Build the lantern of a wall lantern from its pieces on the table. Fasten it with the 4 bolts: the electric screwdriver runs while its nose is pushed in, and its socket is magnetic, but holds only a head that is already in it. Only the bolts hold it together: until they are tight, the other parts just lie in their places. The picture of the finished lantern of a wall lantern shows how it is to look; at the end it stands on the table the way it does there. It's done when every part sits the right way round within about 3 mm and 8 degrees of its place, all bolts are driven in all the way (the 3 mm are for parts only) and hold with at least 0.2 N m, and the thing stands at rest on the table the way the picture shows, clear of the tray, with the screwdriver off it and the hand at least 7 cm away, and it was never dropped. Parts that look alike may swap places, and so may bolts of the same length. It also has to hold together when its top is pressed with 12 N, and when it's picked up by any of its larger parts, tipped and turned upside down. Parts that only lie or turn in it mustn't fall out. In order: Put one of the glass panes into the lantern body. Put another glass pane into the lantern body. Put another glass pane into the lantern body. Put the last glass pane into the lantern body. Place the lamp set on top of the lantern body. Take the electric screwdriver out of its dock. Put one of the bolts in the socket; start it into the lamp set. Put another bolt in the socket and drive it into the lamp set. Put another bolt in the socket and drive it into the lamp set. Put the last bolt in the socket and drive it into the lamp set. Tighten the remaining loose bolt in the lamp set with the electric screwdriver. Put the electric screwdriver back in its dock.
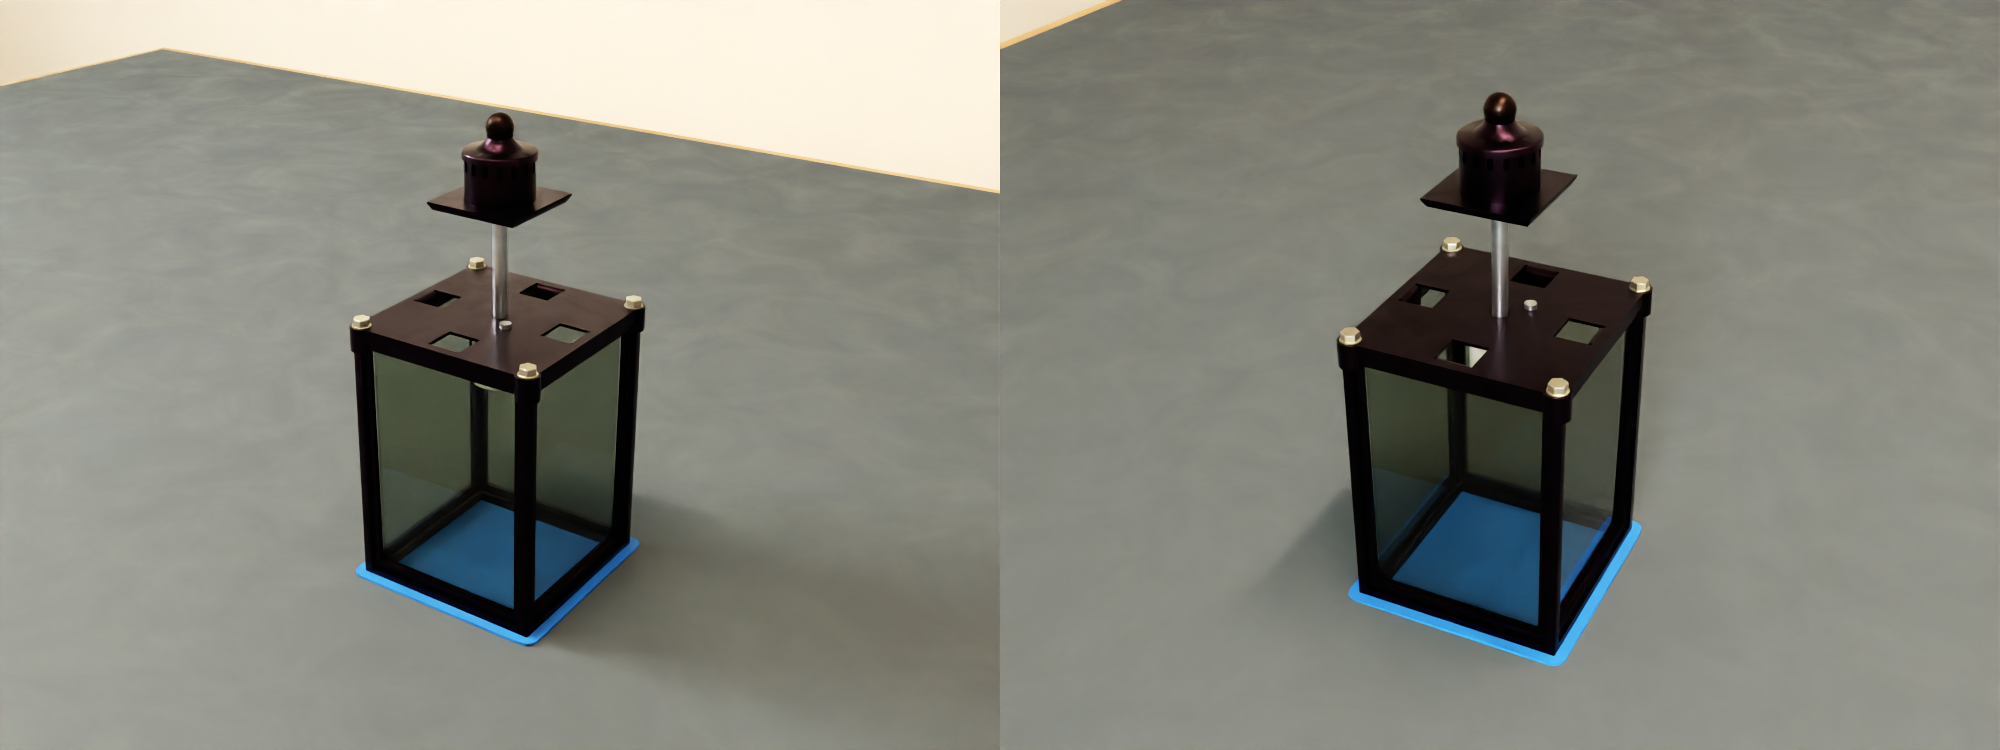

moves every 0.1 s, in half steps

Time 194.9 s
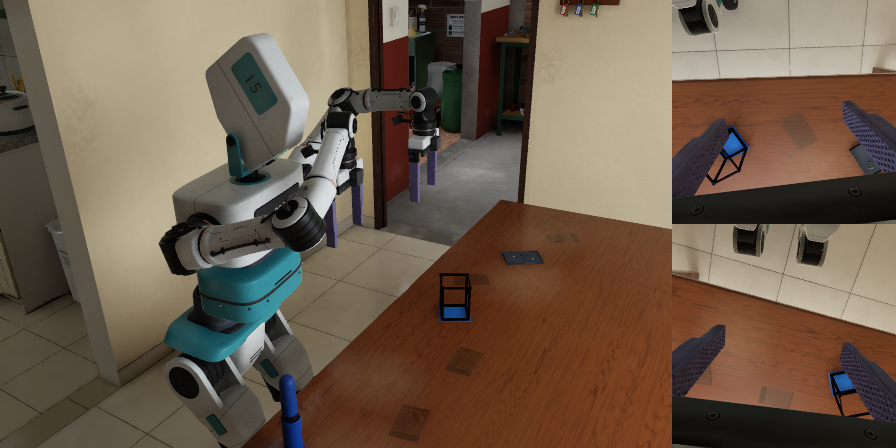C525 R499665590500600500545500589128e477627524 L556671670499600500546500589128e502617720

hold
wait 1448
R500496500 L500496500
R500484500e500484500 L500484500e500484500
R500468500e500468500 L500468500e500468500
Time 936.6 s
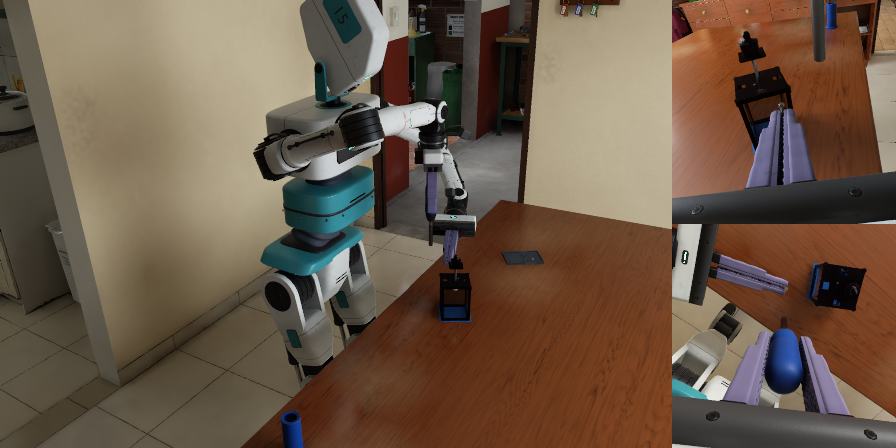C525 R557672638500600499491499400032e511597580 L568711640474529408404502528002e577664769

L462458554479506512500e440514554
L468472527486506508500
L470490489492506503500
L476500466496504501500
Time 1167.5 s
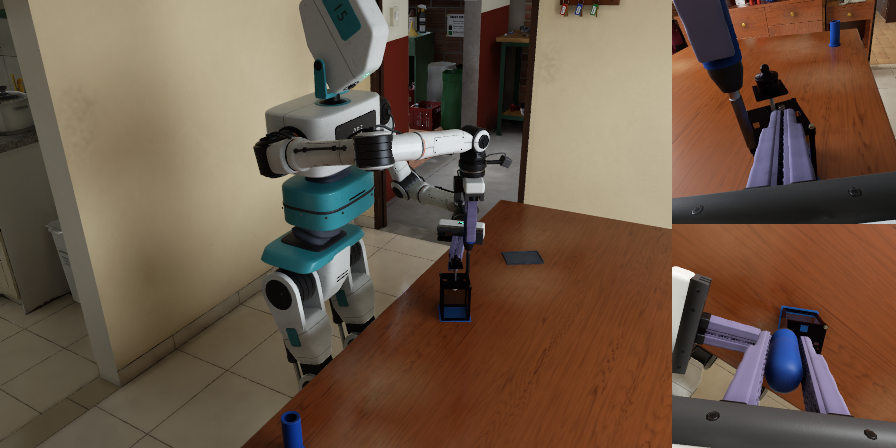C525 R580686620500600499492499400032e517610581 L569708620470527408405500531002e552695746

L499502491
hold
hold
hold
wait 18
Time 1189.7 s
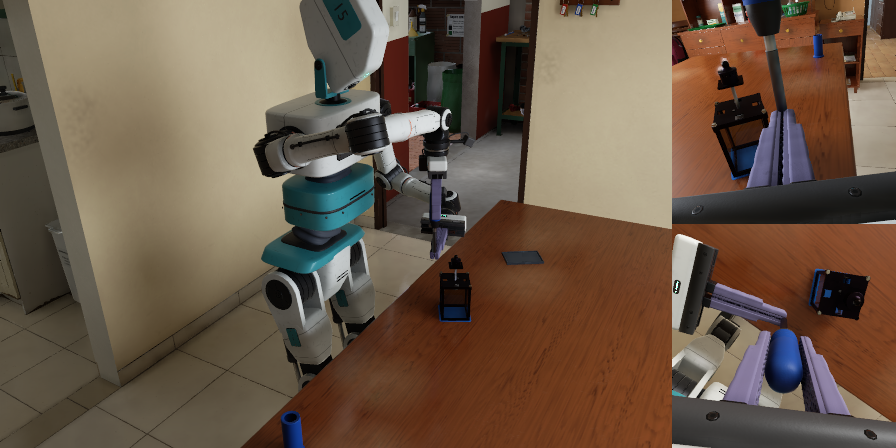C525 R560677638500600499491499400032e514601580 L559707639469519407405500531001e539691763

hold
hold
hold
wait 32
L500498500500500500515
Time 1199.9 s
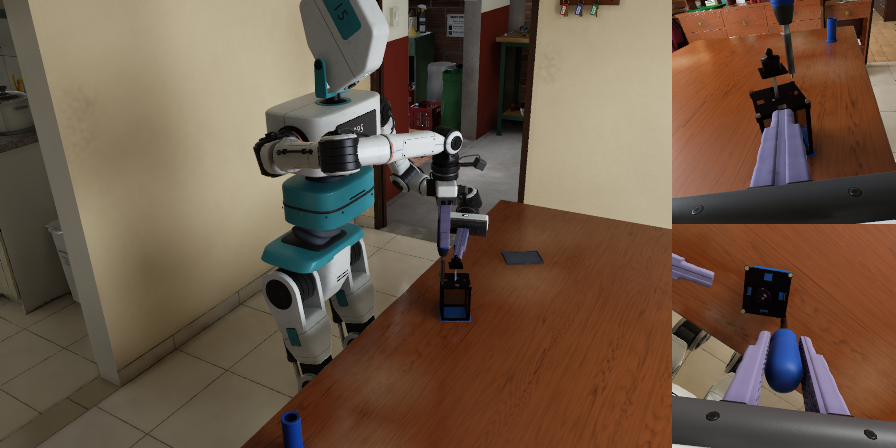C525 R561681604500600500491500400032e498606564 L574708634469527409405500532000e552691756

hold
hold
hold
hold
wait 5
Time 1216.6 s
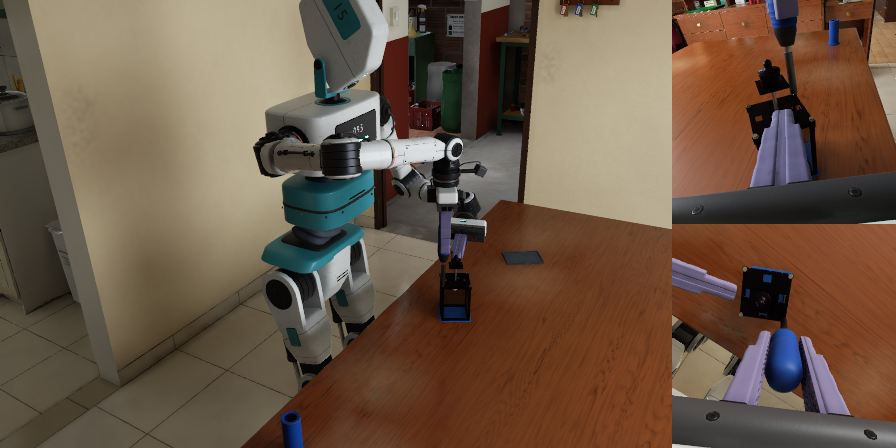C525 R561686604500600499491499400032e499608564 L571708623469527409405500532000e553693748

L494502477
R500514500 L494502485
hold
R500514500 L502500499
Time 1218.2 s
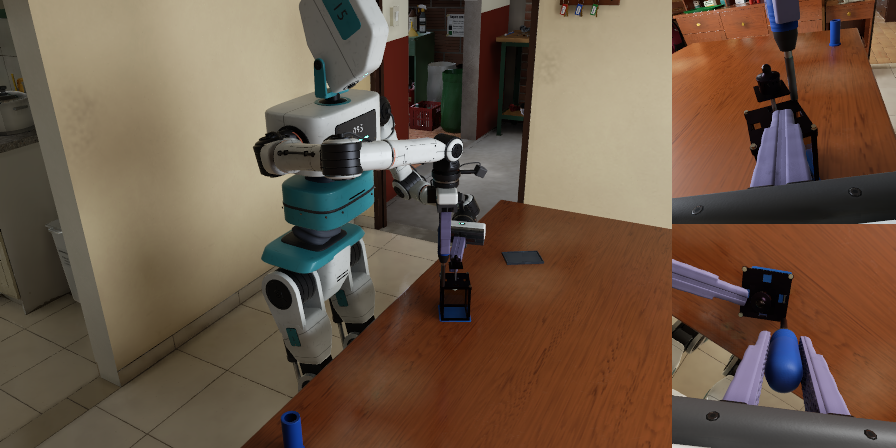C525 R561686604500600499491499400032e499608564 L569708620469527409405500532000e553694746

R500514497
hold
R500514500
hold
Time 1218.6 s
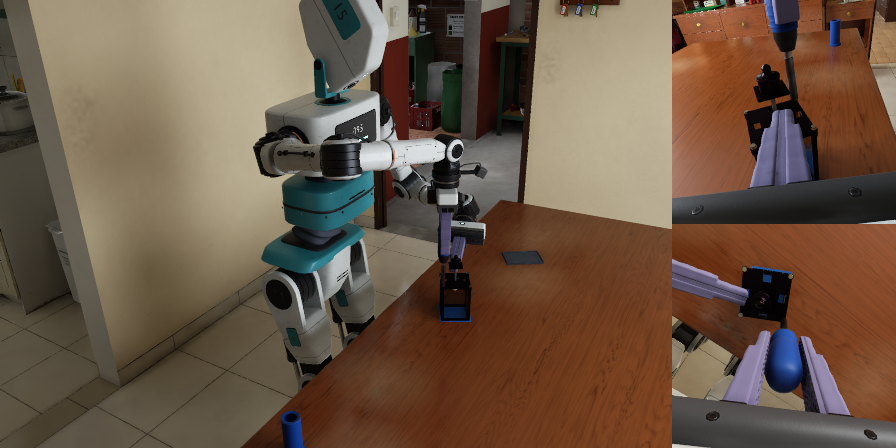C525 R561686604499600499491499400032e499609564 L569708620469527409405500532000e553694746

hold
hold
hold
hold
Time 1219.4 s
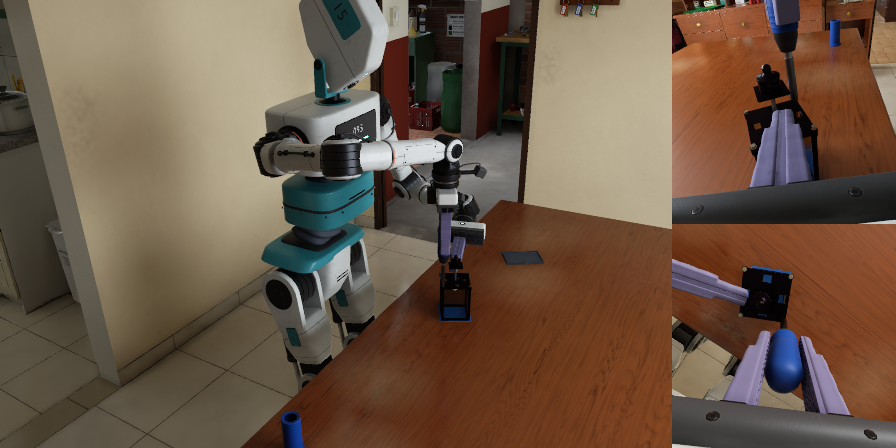C525 R561687604500600499492499400032e499609564 L569708620469527409405500532000e553694746

hold
hold
hold
hold
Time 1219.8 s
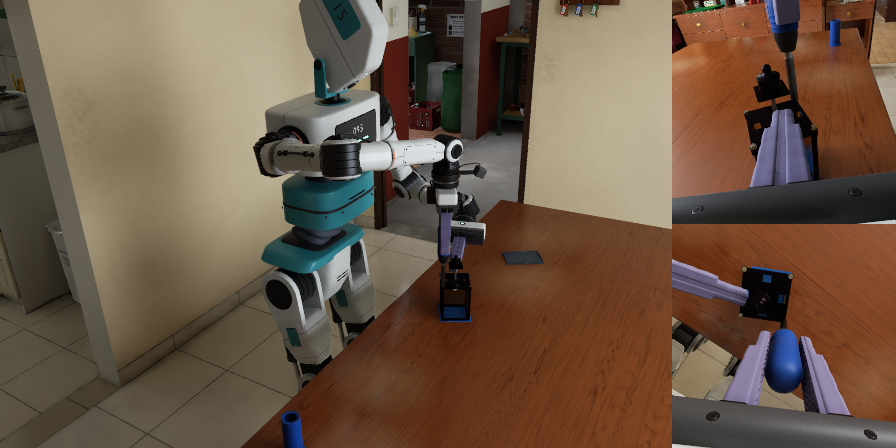C525 R561687604500600499491499400032e499609564 L569708620469527409405500532000e553694746

hold
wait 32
R500508500 L502506499
R500504500 L502510499
R500502500 L500510497
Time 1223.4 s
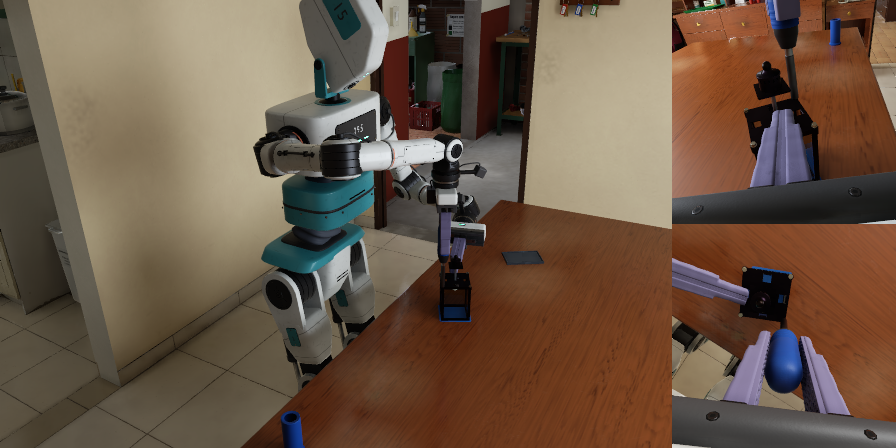C525 R561686604500600499491499400032e499608564 L570709620469527409405500532000e553694745

R500500500 L499508498
R500494500 L500506500
R500490500
R500484500
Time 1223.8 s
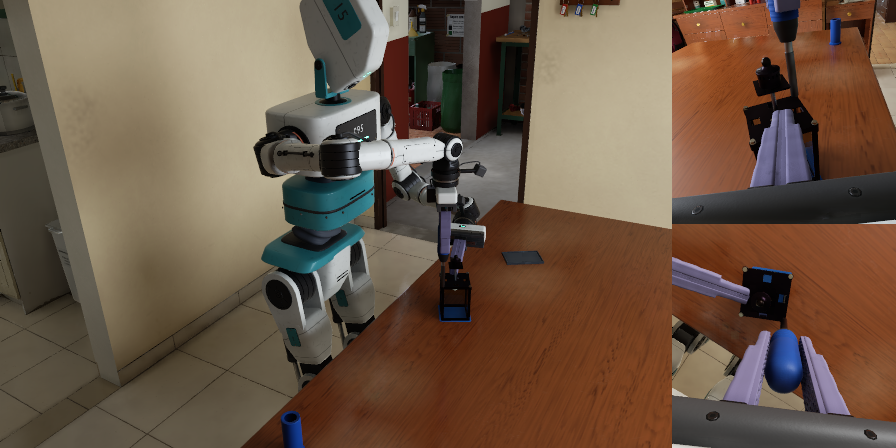C525 R561685604500600500491500400032e498608564 L570710620469527409405500532000e552695745

R500478500 L500504500502498499500
R500480500
R500480503 L500502500
R496476512498500504500 L500494500
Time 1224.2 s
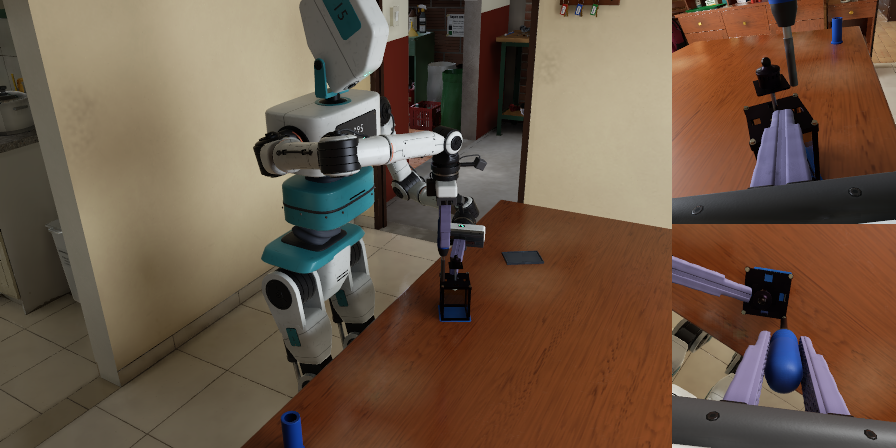C525 R561681604500600500491500400032e498606564 L570710620470527408405500531000e552695746

R493474525497502509500 L500490500
R491478543497502509500 L500490500
R494486558501500504500
R505496563503498498500
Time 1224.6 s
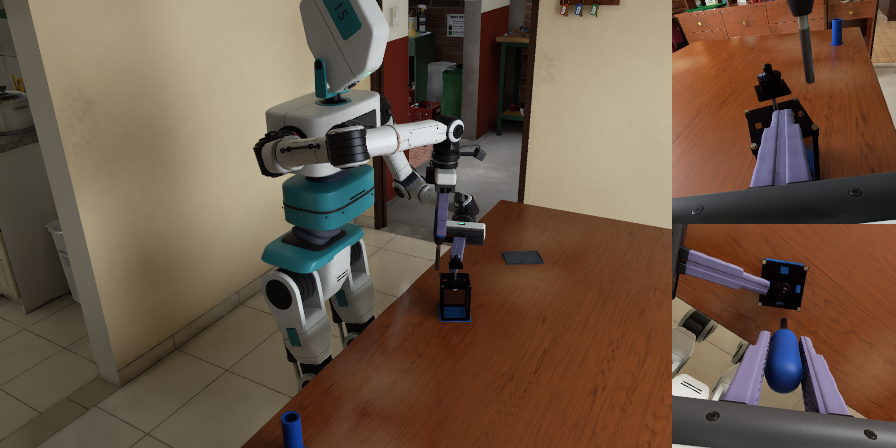C525 R559676613495600498490498400032e503603569 L570708620470527408405500531000e553694746

R514508556504498492500
R516514537503500493500
R514516520501500494500e510500510
R507520507
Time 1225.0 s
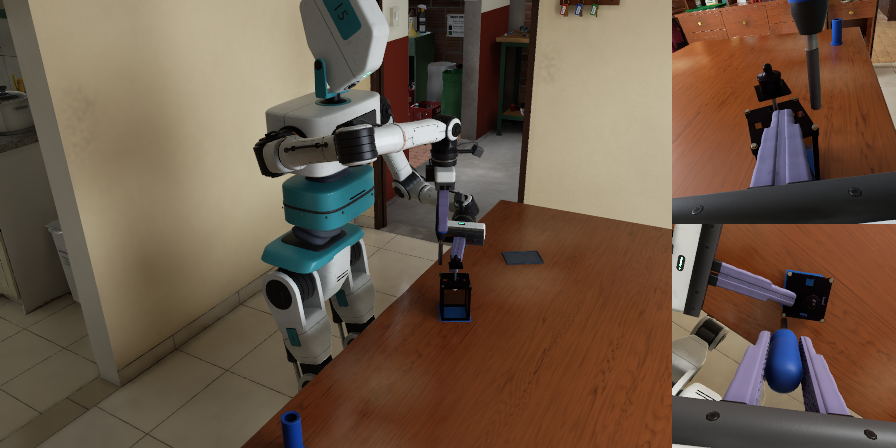C525 R562679622499600500491500400032e507603572 L570708620470527408405500531000e553695746

R501522502
R499514498
hold
hold
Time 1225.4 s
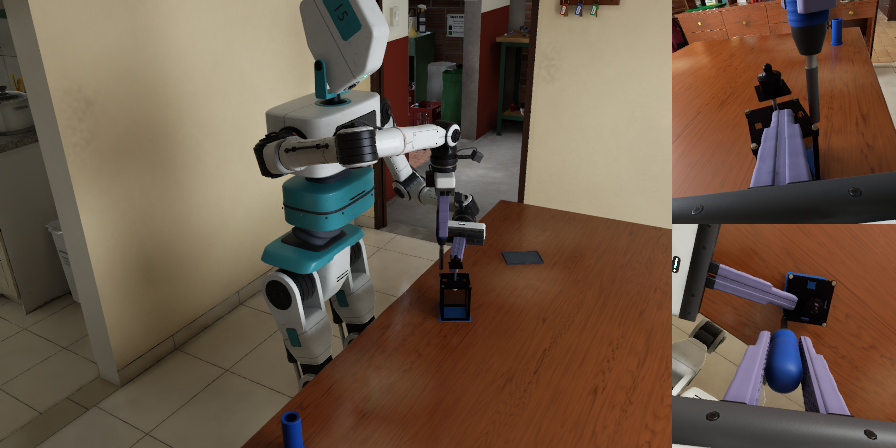C525 R562682622500600500491500400032e507605572 L570708620470527408405500531000e553695746

hold
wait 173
R500502500
R500504500
R502506499
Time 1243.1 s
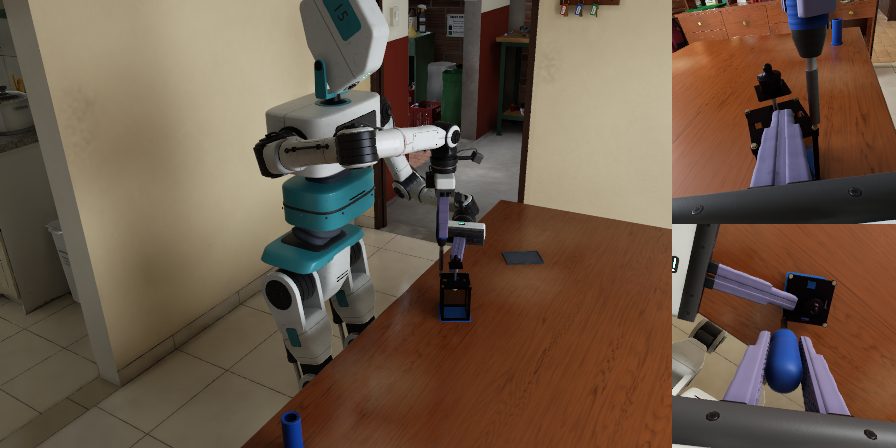C525 R563683622500600500491500400032e507605572 L570708620470527408405500531000e553695746

R502506499
hold
hold
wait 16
R500500500
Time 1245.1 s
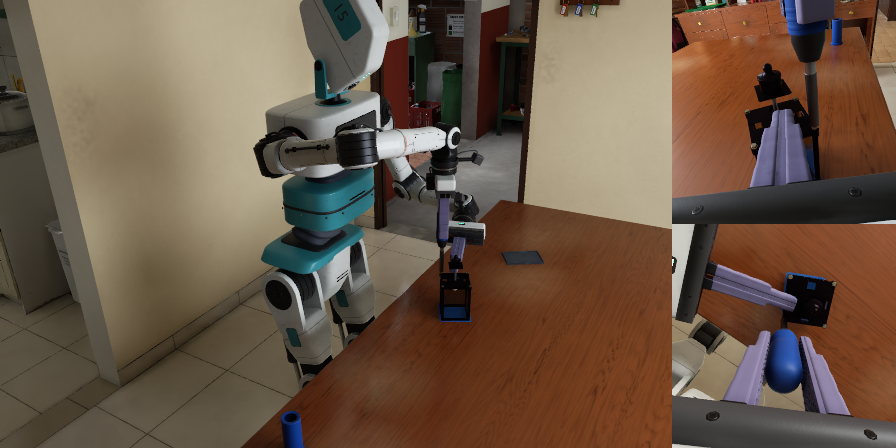C525 R563684622500600500491500400032e508606572 L570708620470527408405500531000e553695746

R500502500
R500506500
R500506500
R500510500
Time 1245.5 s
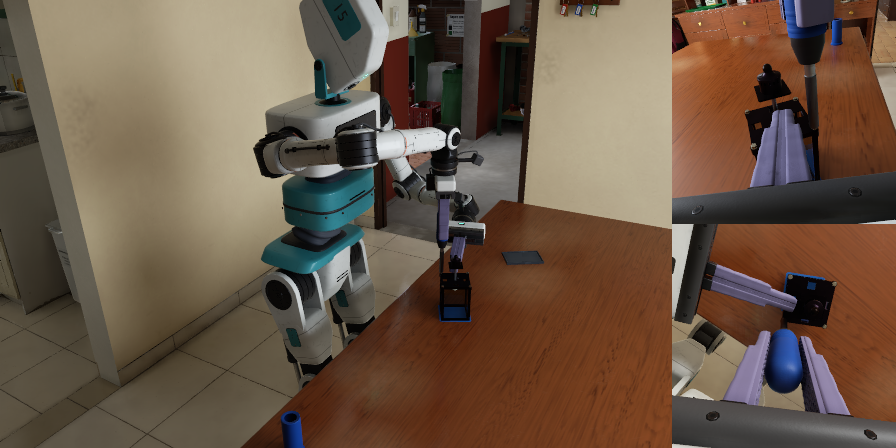C525 R563685622500600500491500400032e508606572 L569708620470527408405500531000e553695746

R500512500
R500512500
R500514500
R500514500
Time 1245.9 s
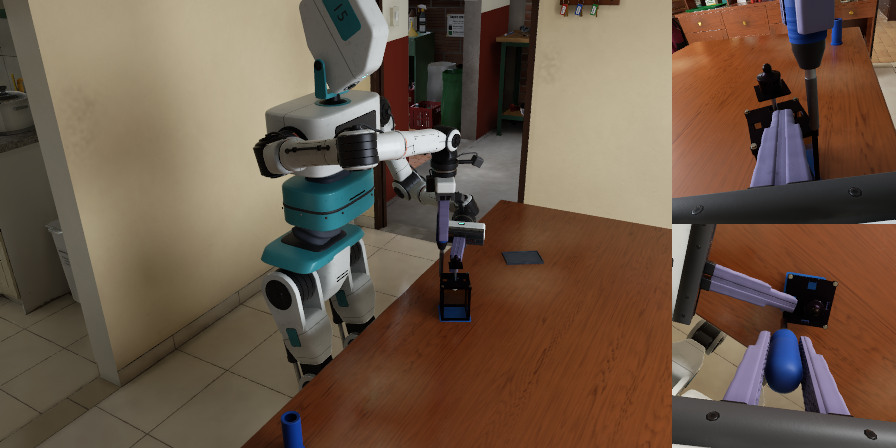C525 R563686622500600500491500400032e508607572 L569708620470527408405500531000e553695746

R500514500
R500514500
hold
hold
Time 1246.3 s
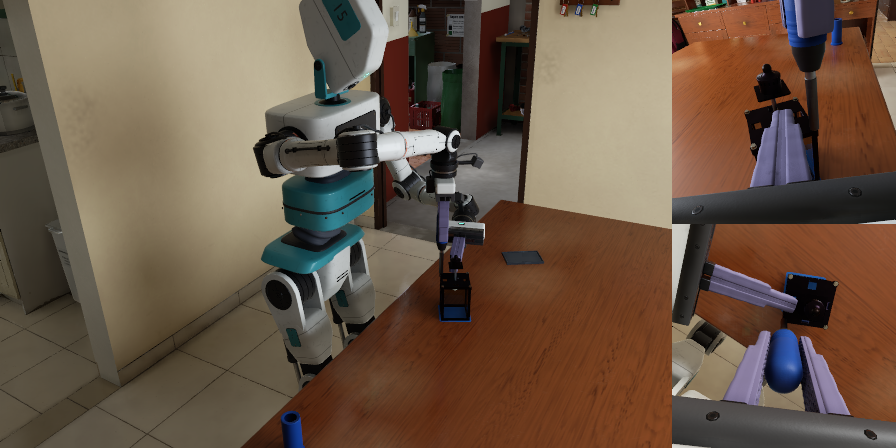C525 R563686622500600500491500400032e508607572 L569708620470527408405500531000e553695746

R499512498
hold
hold
R500512500
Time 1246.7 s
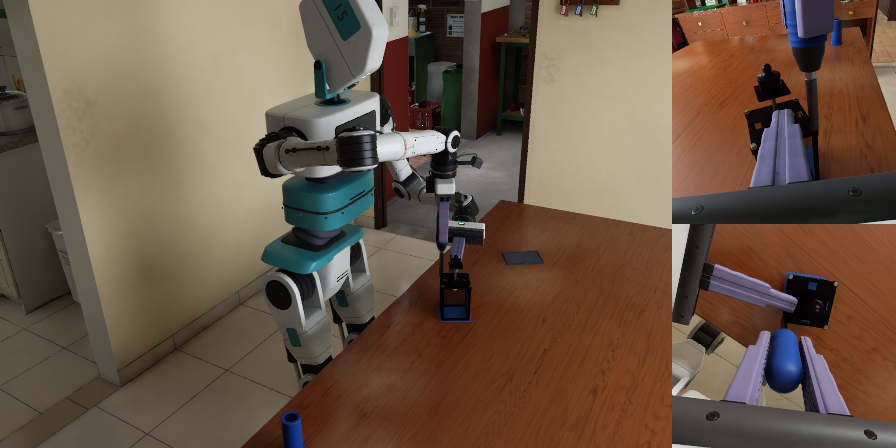C525 R563686622500600500491500400032e508607572 L569708620470527408405500531000e553695746

hold
hold
hold
R499512498
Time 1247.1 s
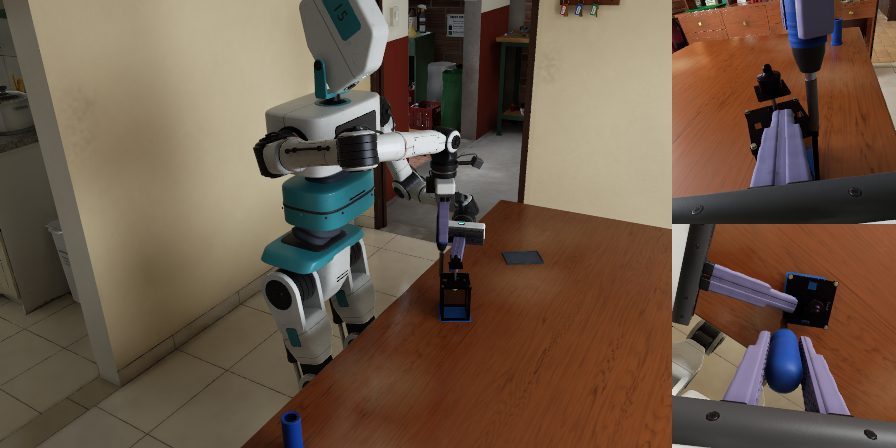C525 R563686622500600500491500400032e508607572 L569708620470527408405500531000e553695746

hold
R500512497
hold
hold
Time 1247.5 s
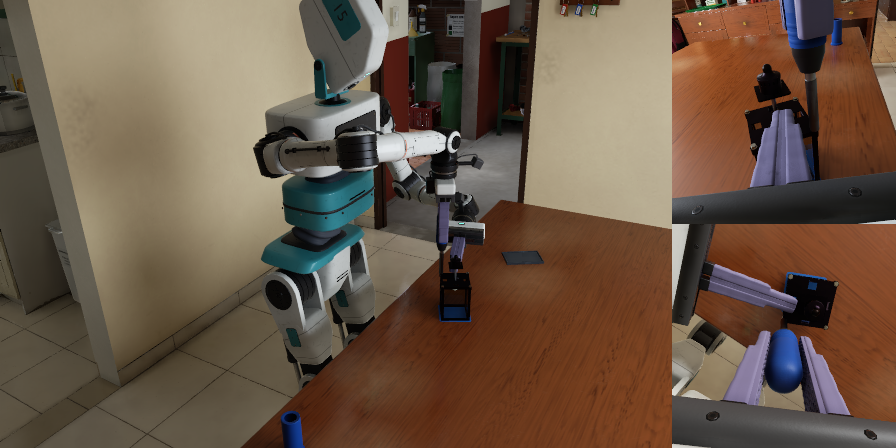C525 R563687622500600500491500400032e508607572 L569708620470527408405500531000e553695746

R500512500
hold
hold
R499512498500502500500
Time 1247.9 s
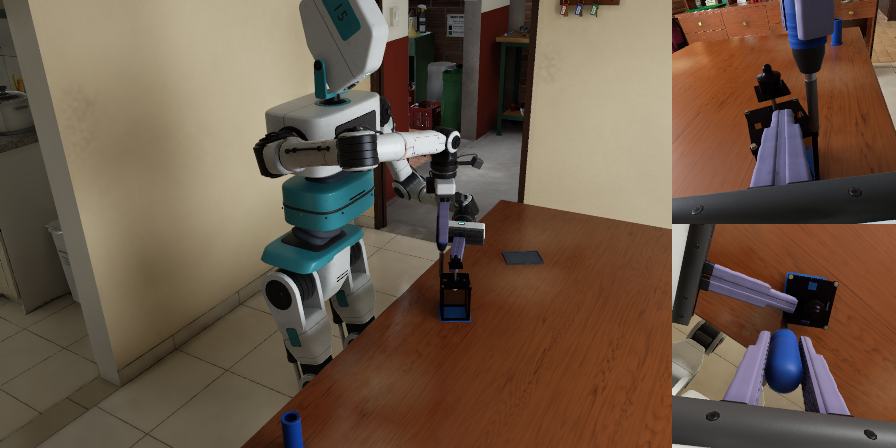C525 R563687622500600500491500400032e508607572 L569708620470527408405500531000e553695746

hold
hold
hold
hold
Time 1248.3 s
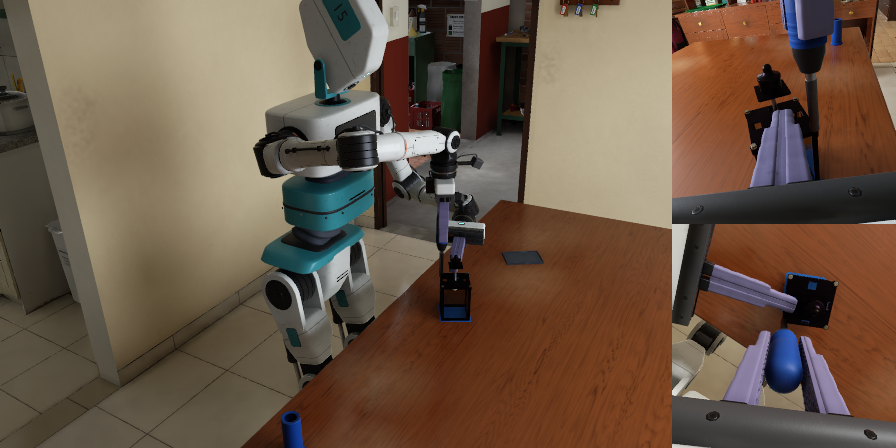C525 R563687622500600500491500400032e508607572 L569708620470527408405500531000e553695746

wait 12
L500502500
R502508499 L500506500
R502502499 L502508499500502500500
R500500500 L502510499
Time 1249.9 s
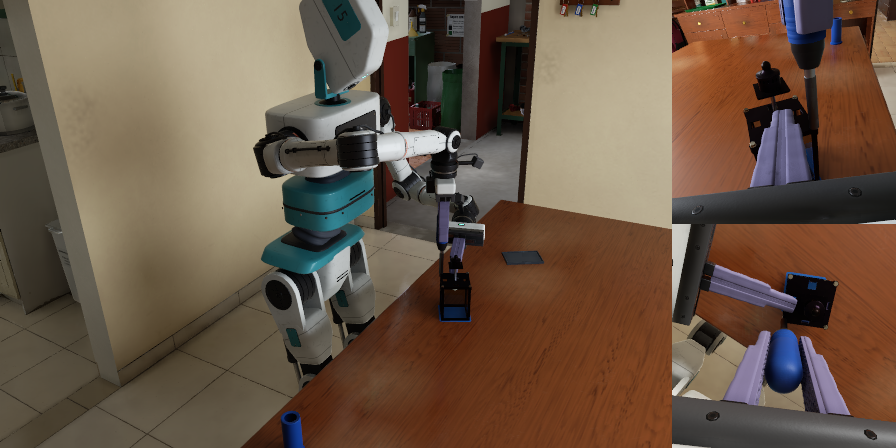C525 R563686622500600500491500400032e508607572 L569709620470527409405500531000e553695746

R500500500 L500508500
R499494498
R499490498
R500482500
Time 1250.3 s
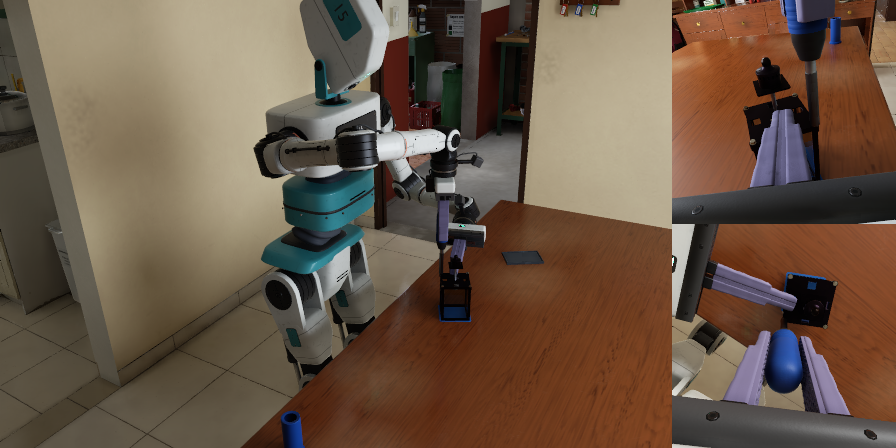C525 R563685622500600500491500400032e507606571 L570710620470527409405500532000e553695745

R500476500
R500478500
R500482500
L498492501
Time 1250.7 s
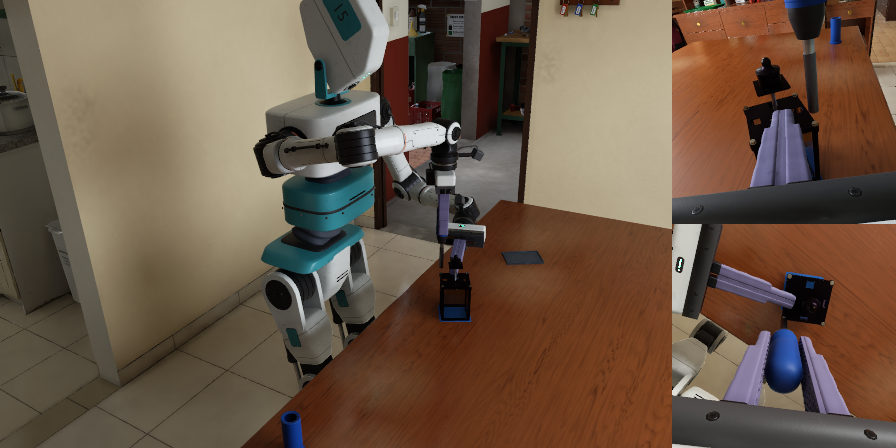C525 R563681622500600500491500400032e507604572 L570710620470527409405500532000e553695745

R500496500 L500484507
L508482521
L509490538498500501500
L494498551496500501500
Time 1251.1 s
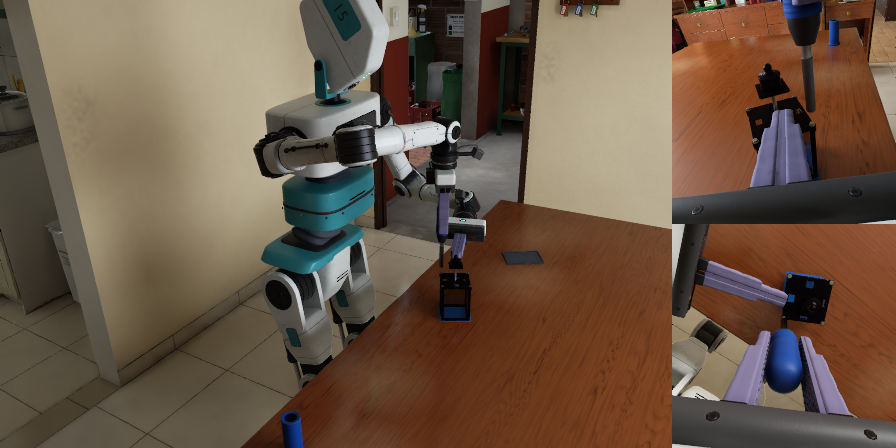C525 R563680621500600500491500400032e507604572 L571707624470527409405500532000e553694750

L476498556494500502500
L463498552492500503500
L458498544491500504500
L462500534492500503500
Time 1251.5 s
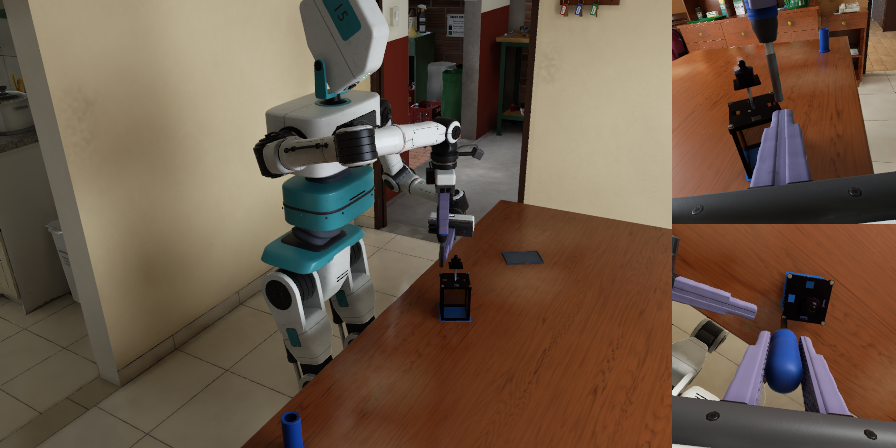C525 R563680622500600500491500400032e507604572 L563707636469522407405500531000e544692761

L472500522494500502500
L485502510
hold
L500500500
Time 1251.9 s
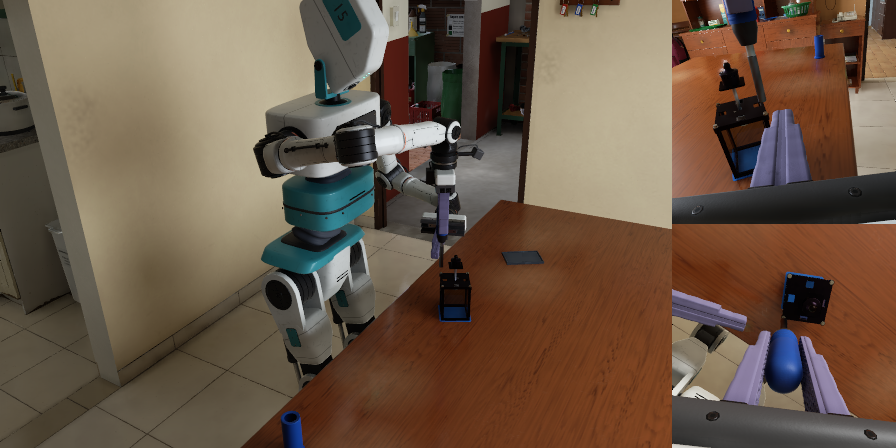C525 R563680621500600500491500400032e507604572 L560707639470519407405500531000e539691764

hold
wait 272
R500496500 L498500501500502500540
R500482500 L491498504504506495540
R499466498 L479494508511514488540
